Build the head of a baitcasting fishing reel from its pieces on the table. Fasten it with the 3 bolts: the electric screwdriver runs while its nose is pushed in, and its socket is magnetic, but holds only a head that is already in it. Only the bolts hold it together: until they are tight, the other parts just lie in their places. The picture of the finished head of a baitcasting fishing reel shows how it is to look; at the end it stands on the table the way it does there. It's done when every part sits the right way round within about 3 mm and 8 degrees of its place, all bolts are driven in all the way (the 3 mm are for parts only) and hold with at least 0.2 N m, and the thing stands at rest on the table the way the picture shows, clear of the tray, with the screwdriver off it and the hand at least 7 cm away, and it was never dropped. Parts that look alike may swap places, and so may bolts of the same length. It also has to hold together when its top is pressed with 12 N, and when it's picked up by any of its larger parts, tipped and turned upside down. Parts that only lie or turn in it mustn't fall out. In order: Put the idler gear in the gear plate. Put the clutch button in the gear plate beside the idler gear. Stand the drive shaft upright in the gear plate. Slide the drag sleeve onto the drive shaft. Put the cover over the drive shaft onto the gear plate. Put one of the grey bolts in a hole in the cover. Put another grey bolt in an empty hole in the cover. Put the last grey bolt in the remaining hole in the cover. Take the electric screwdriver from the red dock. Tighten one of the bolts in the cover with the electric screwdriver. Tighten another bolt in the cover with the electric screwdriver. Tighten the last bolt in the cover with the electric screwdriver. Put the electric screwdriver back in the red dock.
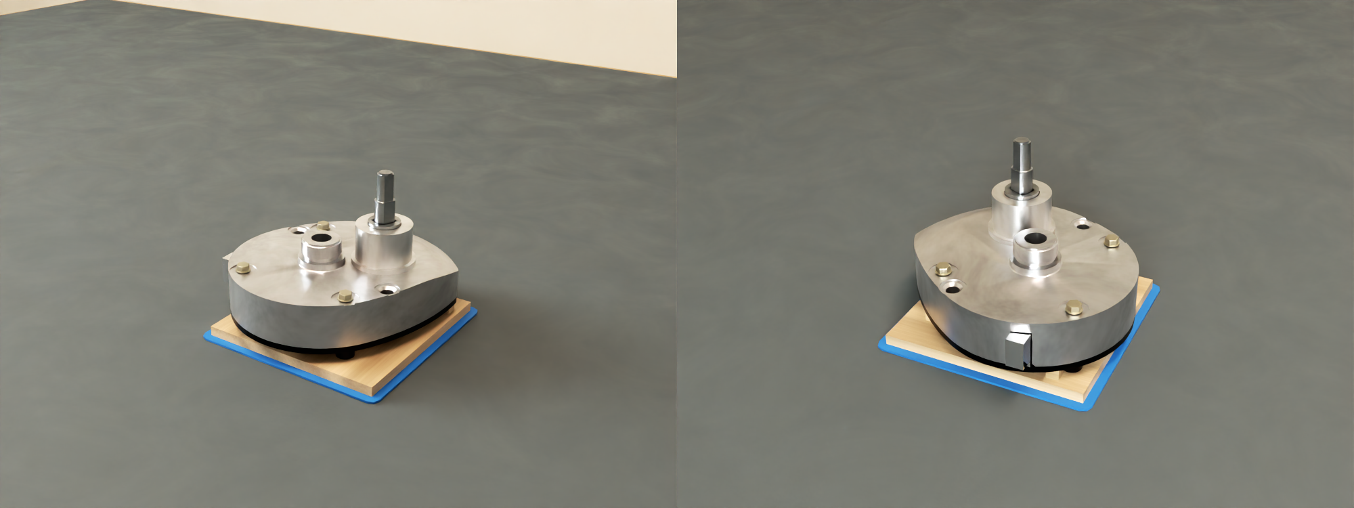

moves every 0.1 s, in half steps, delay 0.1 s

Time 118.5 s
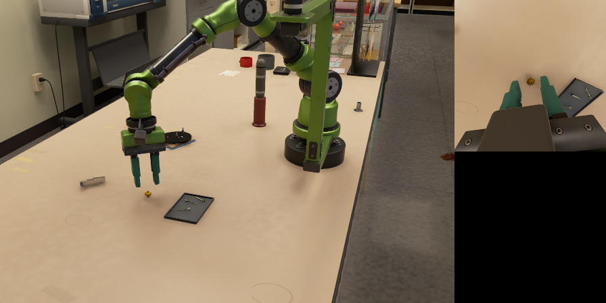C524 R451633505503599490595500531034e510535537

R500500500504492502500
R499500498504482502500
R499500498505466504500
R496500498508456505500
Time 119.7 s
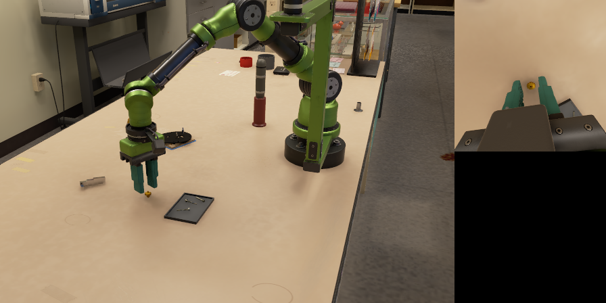C524 R451636504500600500572500570028e509537534

R500512500
R500514500
R502510499
R502506499
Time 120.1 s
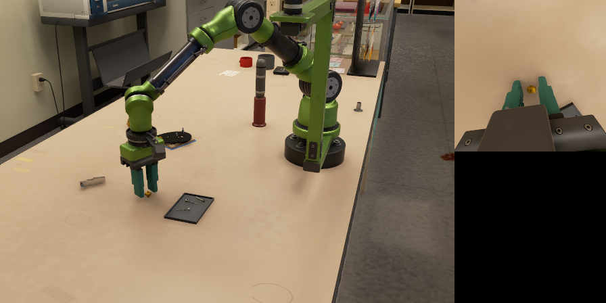C524 R451639504500600501572500569028e508538534

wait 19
R500500500500500500492
hold
hold
hold
hold
hold
hold
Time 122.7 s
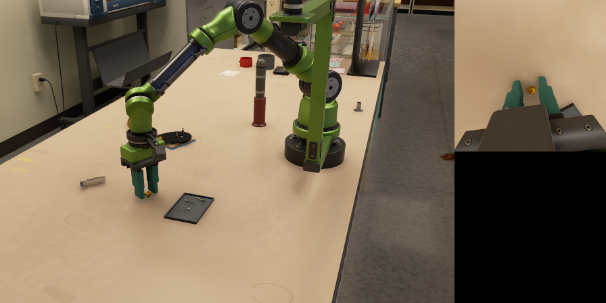C524 R451639504500600500572500569028e508538534

R500500500500500500492
hold
R500500500500500500494
hold
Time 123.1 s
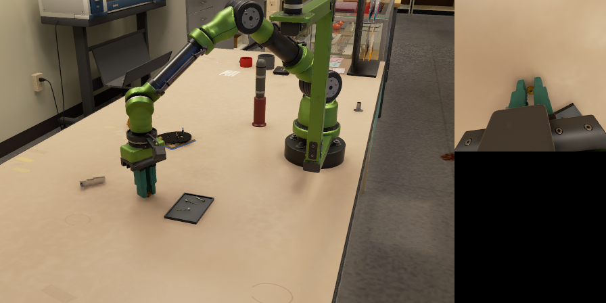C524 R451639504500600500572500569015e508538533

R500500500500500500494
hold
R500496500
R500488500
R500476500
R501470502
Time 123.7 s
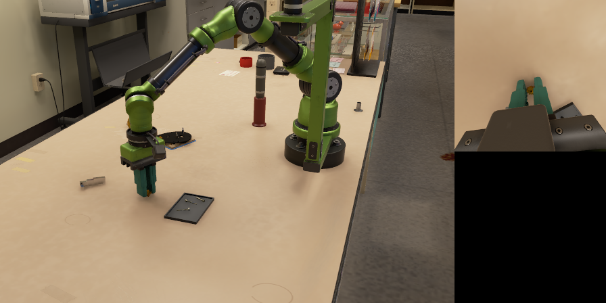C524 R451638504500600500572500569015e509538534

R498472501
R500478500
R500488500
hold
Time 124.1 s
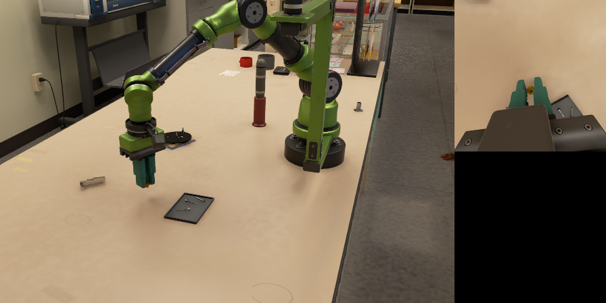C524 R451632504500600500572500569015e511535535

hold
hold
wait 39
R500496507
R500490514500502500500
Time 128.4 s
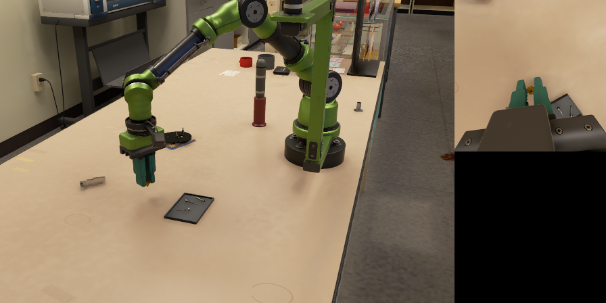C524 R451632504500600500572500569015e511535535

R498482530500508500500
R498476549500512500500
R499472568500514500500
R499472582500518500500
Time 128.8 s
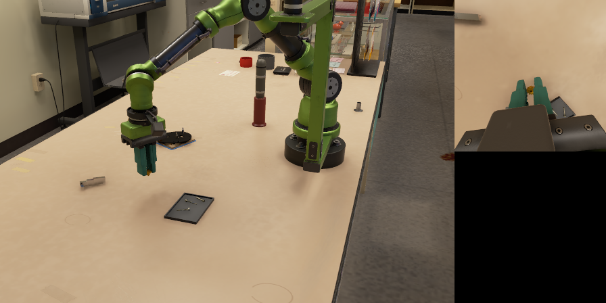C524 R451627513500600500576500565015e512532538

R498474592500520500500
R498480599500522500500
R497486602500522500500
R496492600500522500500
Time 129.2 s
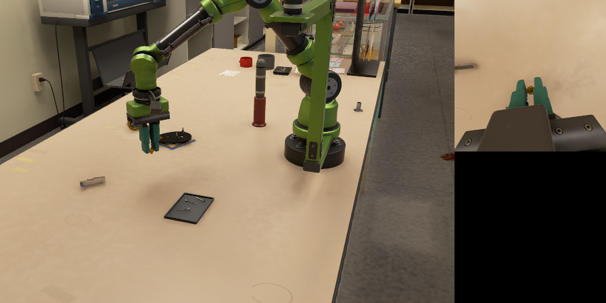C524 R450622534499600500586501552015e516526547

R496498600500522500500
R496502600502522499500
R497506602502522499500
R499508601500522500500
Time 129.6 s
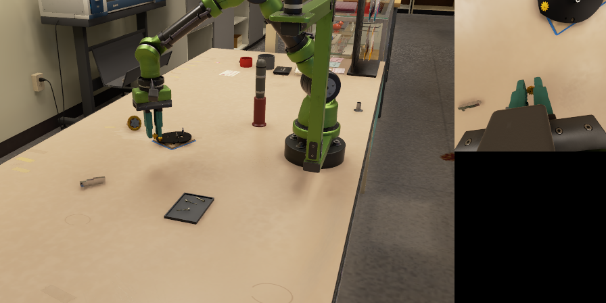C524 R450622556500600500593500536015e517524555

R498512599500522500500
R498518595500522500500
R498524585500520500500
R498528570500516500500
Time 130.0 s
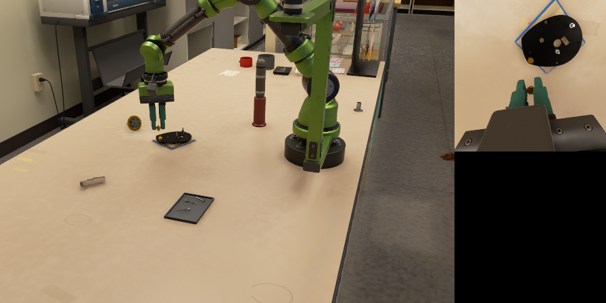C524 R449625578500600500598500520015e514525562

R500530550501510502500
R501530531501506502500
R500526514
R499518506
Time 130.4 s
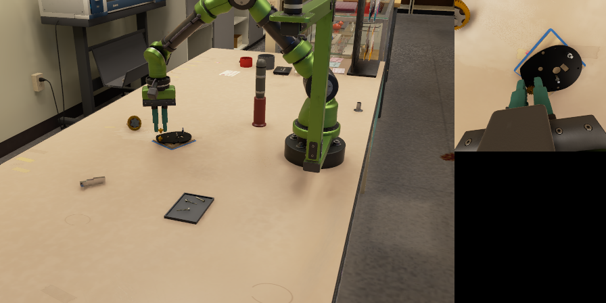C524 R449631587499600500599501513015e510529567

R500510500
hold
hold
hold
hold
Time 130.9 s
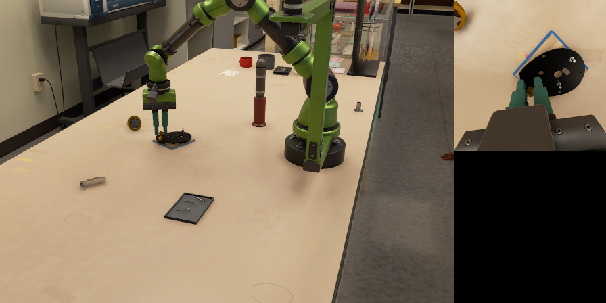C524 R449633588499600500599501513015e509530567

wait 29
R498502501499502498500
R497506499
R497508499499500498500
R497506499
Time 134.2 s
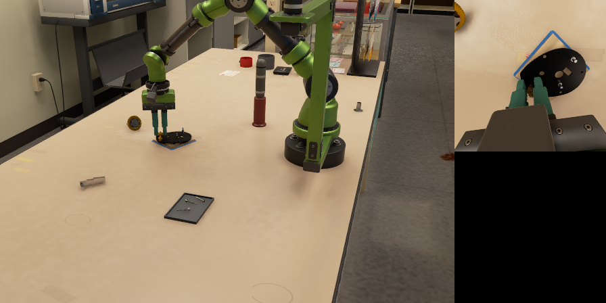C524 R449634588500600499599500512015e508531567

R500504500
R500504500
hold
R499502498
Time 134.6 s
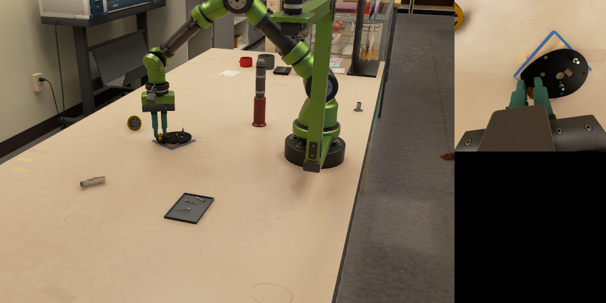C524 R449635588501600499599500513015e507531568

hold
hold
hold
R502500499
hold
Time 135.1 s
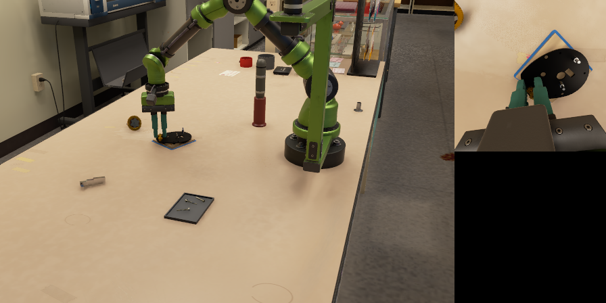C524 R449636587500600499599500513015e507532568

R499500498
hold
hold
R502502499
hold
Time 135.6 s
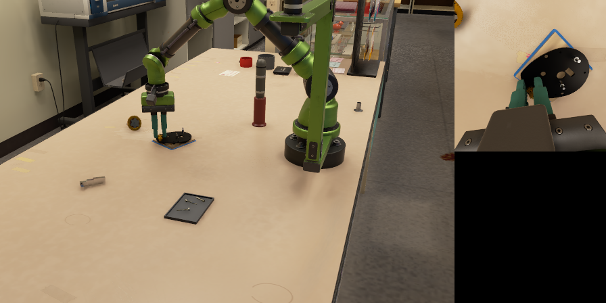C524 R449636587500600499599500512015e507531567

hold
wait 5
R500502500
hold
hold
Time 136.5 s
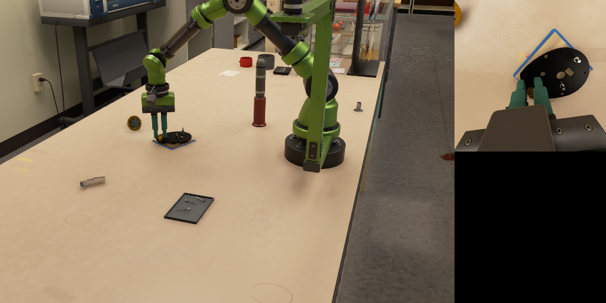C524 R449636587500600499599500512015e507532567

hold
hold
hold
hold
hold
hold
R500502500
hold
hold
hold
hold
hold
hold
hold
hold
hold
hold
hold
hold
hold
hold
hold
hold
hold
hold
R500502500
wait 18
R500502500500500500514
R500502500500500500510
hold
hold
hold
hold
hold
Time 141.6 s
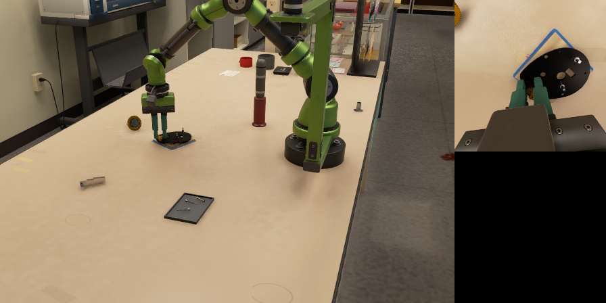C524 R449636587500600499599500512015e507532567

hold
R500500500
R500494500
R500488500500500500505
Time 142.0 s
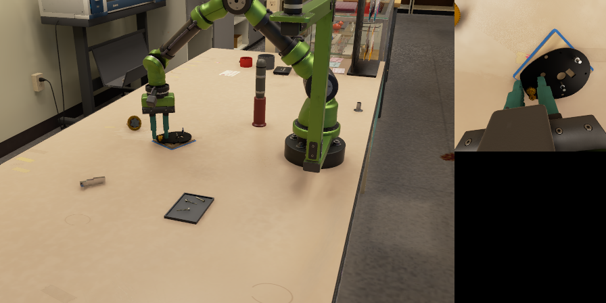C524 R449637587501600499599500512025e507532568

R500476500
R500466500
R498466501
R498474501
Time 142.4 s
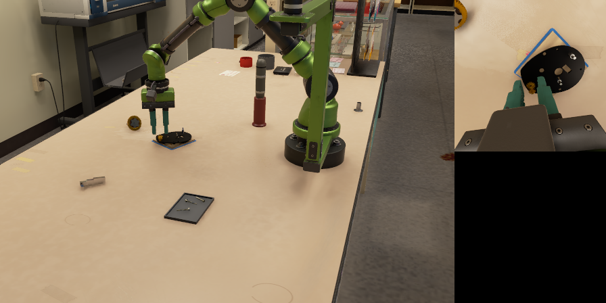C524 R449632587500600499599500513030e509530567

R500486500
hold
hold
hold
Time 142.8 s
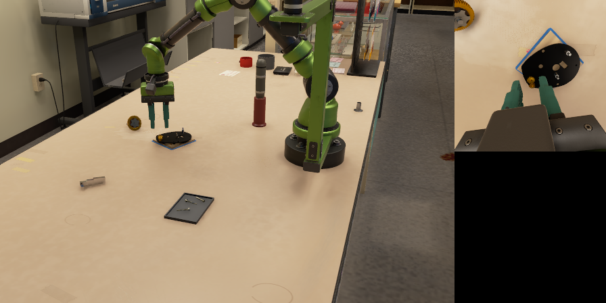C524 R449628587501600499599500512030e510528567

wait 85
R499498498500498500500
R497496492500494500500
R491492482500486500500
R486488471500476500500
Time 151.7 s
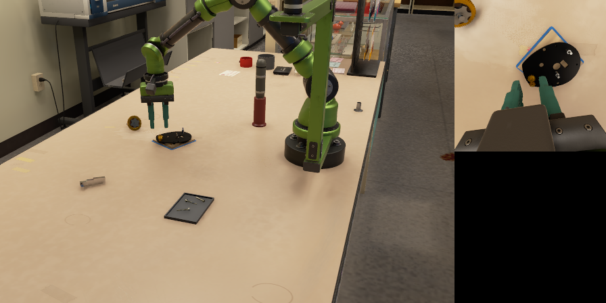C524 R448627586501600499599500516030e511528567

R484486460498468501504
R479486449498458501500
R474486443500452500500
R474488438500450500500
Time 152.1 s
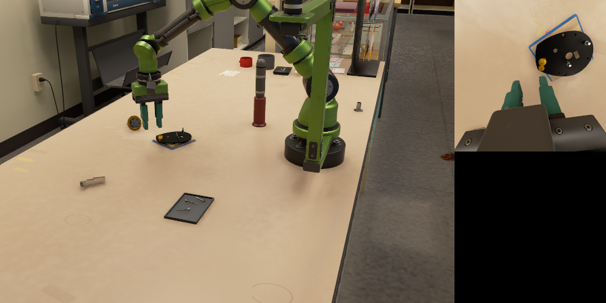C524 R444624576501600499591500543031e510528565

R474490438498448501500
R474492438498448501500
R475494440499448503500
R475498440499448503500
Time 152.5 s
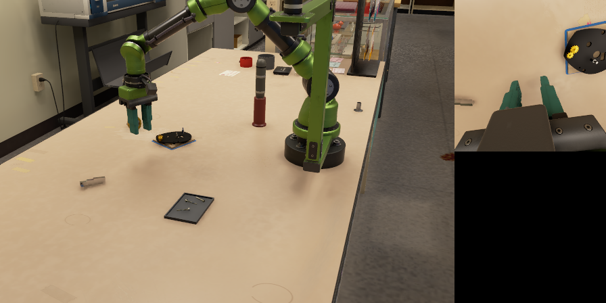C524 R439622564501600498570501571034e508530562

R474500438498450501500
R473502437498450501500
R474504438499448503500
R474508438499448503500
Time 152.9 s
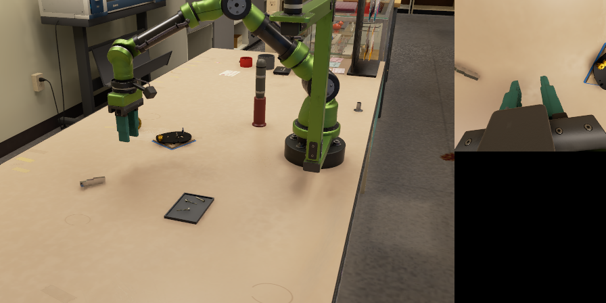C524 R432622549500600498533502594034e504535559

R474510438500448500500
R475514440500450500500
R475518440499450503500
R474524443499450503500
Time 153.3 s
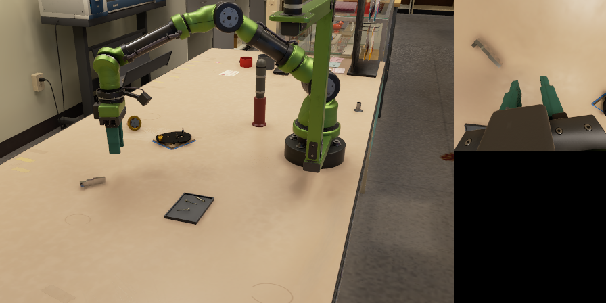C524 R427624537501600498498502600034e499542554

R478528448498456501500
R480528455498464501500
R484526465499470503500
R487520477499480503500
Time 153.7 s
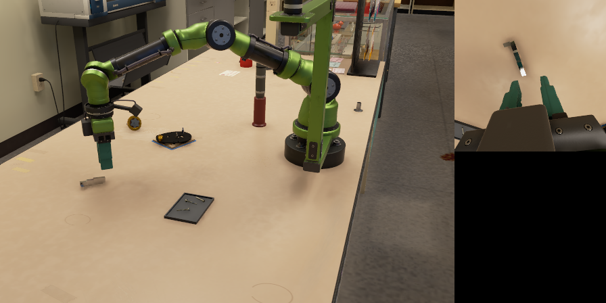C524 R422631524500600498462502593034e493552549

R491512487498490501500
R497506495500496500500
hold
R500500500
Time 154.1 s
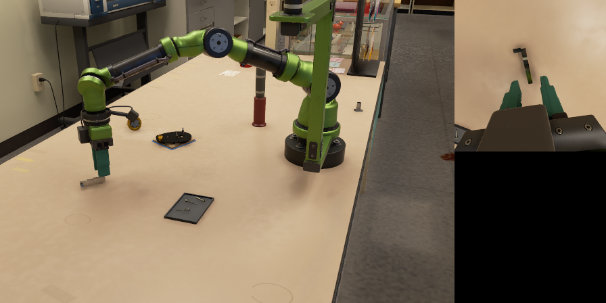C524 R420633522500600498455502589034e492556547

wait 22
R500502500500500500496
R500506500
R500510500500498500494
R500512500500498500496
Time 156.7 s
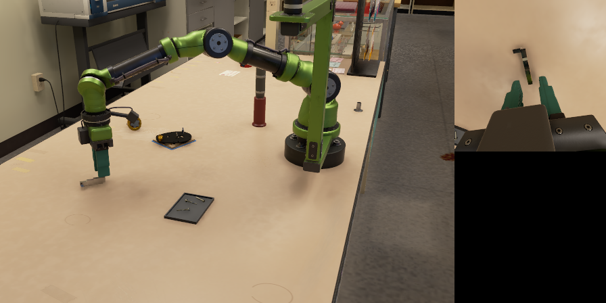C524 R420634522500600498455502589028e492557547

R500512500500500500494
R499512498
R499512498
R499512498498498501500
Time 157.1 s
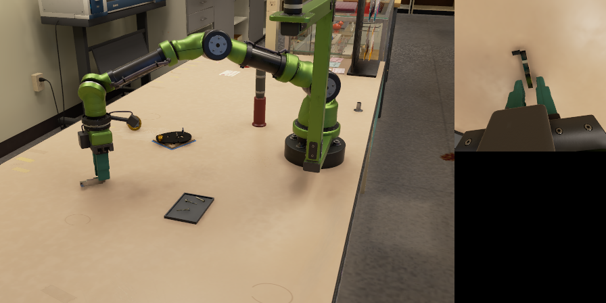C524 R420637522500600498455502589022e491558547

R500514500
R500512500
R500508500
hold
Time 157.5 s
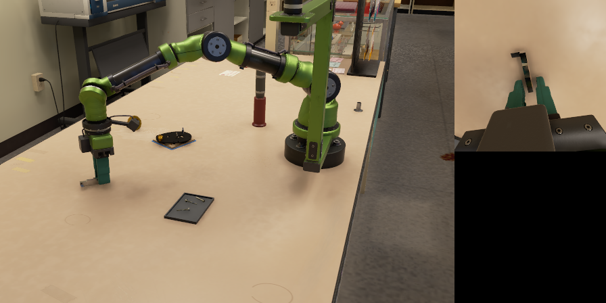C524 R420640522499600497454502589022e491559548

hold
R500500500500500500494
hold
hold
R502500499500500500494
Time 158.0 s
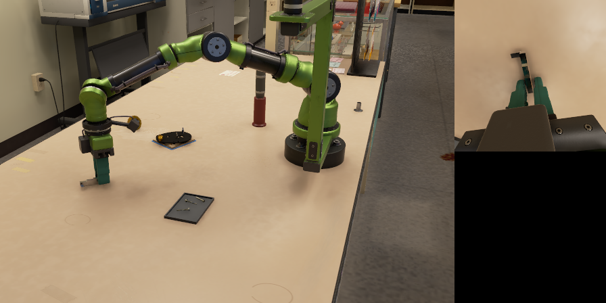C524 R420640522499600497454502589016e491559548

hold
R499500498500500500497
hold
R500500500500500500497
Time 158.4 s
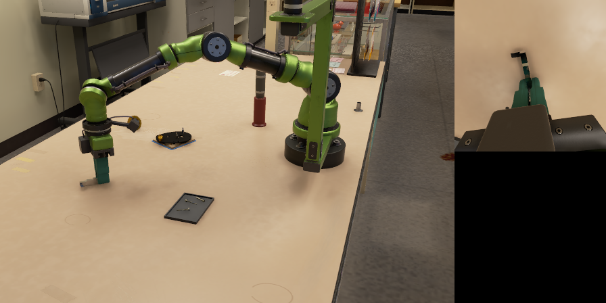C524 R420640521499600497454502589007e491559547

hold
R500494500
R500488500
R498476501
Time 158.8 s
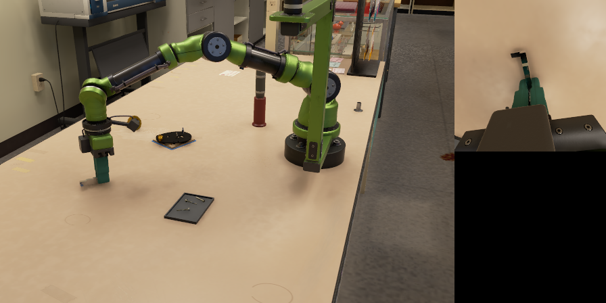C524 R420639521499600497454502589007e491559547

R499470503
R501470502
R500478500
R500488500
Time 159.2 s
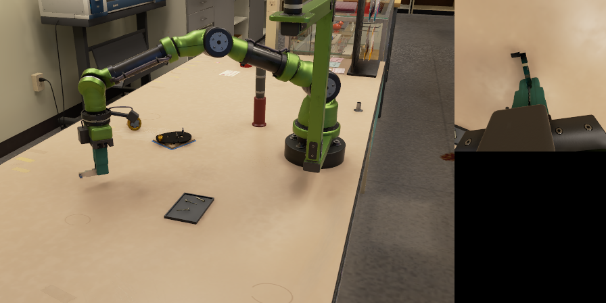C524 R420633522499600497454502589007e492556548

hold
hold
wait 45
R504494507500504500500
R512486514500508500500
